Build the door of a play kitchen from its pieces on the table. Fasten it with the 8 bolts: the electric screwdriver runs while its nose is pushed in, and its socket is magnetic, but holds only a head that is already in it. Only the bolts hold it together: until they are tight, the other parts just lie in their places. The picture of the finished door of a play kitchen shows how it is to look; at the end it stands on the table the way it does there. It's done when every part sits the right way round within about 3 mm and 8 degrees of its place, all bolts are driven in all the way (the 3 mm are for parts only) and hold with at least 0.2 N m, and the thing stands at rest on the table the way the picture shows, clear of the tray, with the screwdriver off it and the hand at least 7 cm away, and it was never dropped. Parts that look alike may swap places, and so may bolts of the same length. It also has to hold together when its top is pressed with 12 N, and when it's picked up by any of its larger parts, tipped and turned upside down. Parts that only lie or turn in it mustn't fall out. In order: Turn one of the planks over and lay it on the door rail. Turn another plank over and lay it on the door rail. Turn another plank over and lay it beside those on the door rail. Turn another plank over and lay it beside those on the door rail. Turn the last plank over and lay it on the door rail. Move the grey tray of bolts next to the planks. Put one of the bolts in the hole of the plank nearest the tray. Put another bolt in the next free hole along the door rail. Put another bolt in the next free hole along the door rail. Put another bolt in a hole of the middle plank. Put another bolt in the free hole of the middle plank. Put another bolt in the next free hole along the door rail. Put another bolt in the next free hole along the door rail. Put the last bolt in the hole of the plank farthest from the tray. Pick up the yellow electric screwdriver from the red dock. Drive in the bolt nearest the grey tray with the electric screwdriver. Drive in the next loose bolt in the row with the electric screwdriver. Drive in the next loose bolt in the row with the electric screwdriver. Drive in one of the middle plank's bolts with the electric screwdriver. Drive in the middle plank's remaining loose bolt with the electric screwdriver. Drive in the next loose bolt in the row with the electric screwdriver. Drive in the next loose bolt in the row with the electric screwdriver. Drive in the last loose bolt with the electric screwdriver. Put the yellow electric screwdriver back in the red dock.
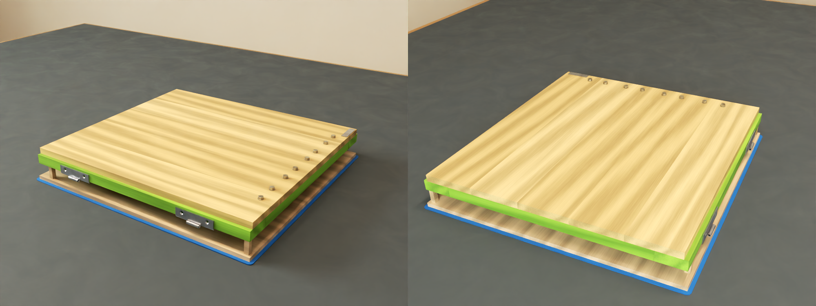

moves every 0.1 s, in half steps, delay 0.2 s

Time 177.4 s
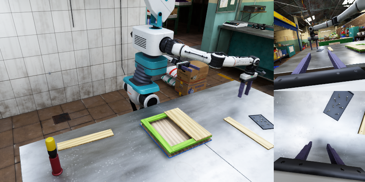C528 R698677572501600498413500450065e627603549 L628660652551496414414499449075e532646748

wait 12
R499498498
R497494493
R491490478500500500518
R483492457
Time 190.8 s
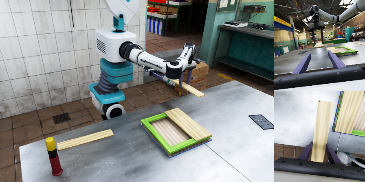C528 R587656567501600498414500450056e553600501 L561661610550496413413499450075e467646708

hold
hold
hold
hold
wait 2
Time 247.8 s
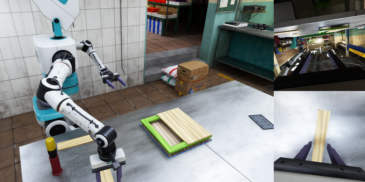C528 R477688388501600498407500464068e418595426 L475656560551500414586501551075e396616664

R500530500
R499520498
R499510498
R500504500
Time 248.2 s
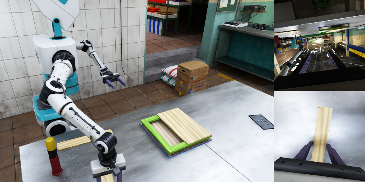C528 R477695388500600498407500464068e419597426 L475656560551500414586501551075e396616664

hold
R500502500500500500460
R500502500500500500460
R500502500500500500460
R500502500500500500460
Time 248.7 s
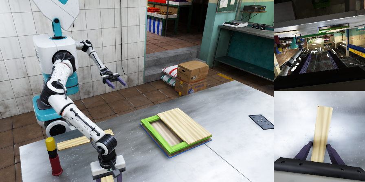C528 R477696388501600498406500465068e420597426 L474656560551500414586501551075e396616664

R500502500500500500490
R500502500500500500490
R500500500500500500490
R500496500
R500488500
R500472506
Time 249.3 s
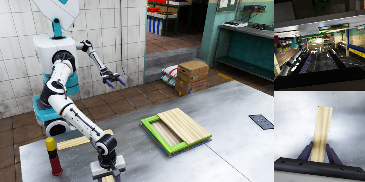C528 R477696387501600498406500465056e420597426 L475656560551500414586501551075e396616664

R501456514500498500500
R506454532
R512460553502498499500
R517470571502498499500
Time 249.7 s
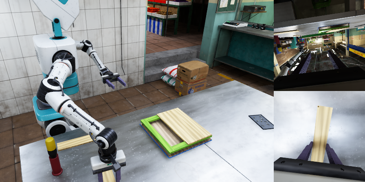C528 R477688391501600498407500464056e416593426 L474656560551500414586501551075e396616664

R518476583503496501500e485488500
R518478590501496502500
R518478590
R516480588502496499500
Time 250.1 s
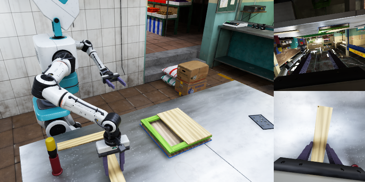C528 R481682406501600498408500462056e413590426 L475656560551500414586501551075e396616664

R515478587
R517478586503496501500
R518480590
R518482590501496502500e522506502
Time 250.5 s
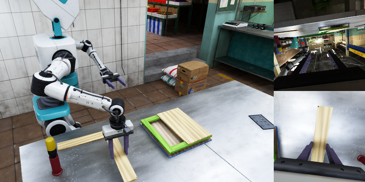C528 R485677428501600498409500459056e413587426 L474656560551500414586501551075e396616664

R517480586
R516476584502496499500
R517476586502496499500
R517478586
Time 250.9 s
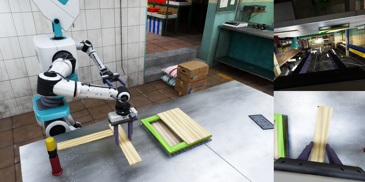C528 R488673444501600498409500457056e417588426 L475656560551499414586501551075e396617664

R517478586501496502500
R517478586
R517480588502496499500
R517480588502496499500
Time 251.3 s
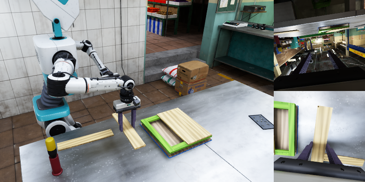C528 R492668465500600498411499455056e429589428 L475656560551500414586501551075e396616664

R517480586500496500500
R517480586500496500500
R517480586
R517478586502496499500
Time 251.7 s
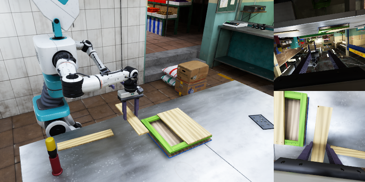C528 R496663485501600498412500452056e442593433 L475656560551500414586501551075e396616664

R515480587e566510543
R516480584500496500500
R516480578
R510486558e543504537
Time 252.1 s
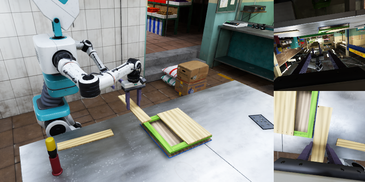C528 R500659503501600498413500450056e457596442 L475656560551500414586501551075e396616664

R505490535502498499500
R504494516
hold
hold
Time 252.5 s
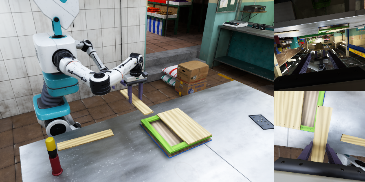C528 R501657512501600498414500449056e463597448 L475656560551500414586501551075e396615664

hold
hold
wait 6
L505500491
L513500478
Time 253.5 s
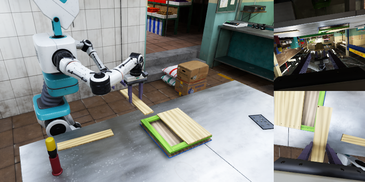C528 R502656512501600499414500449056e464597448 L475656560551500414586501551075e396616664

L523502461
L531504447502500499500
L533502442501500497500
L530500445
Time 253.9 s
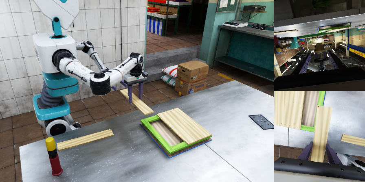C528 R502656512501600499414500449056e464597448 L479656552551500414586500551075e401619658

L527500453
L525498460
L519500471e519500473
L512500480
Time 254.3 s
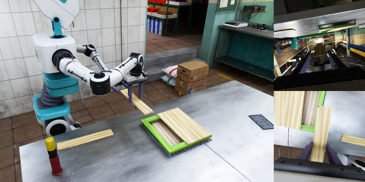C528 R502656512501600499414500449056e464597448 L485656542551499414586499551075e406621651

L505500491
L501500497
hold
L500500500500500500460
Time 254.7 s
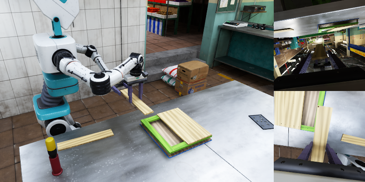C528 R502656512501600499414500449056e464597448 L487656538551499414586499551075e409622647

L500500500500500500460
L500500500500500500460
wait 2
L500500500500500500460
L500500500500500500490
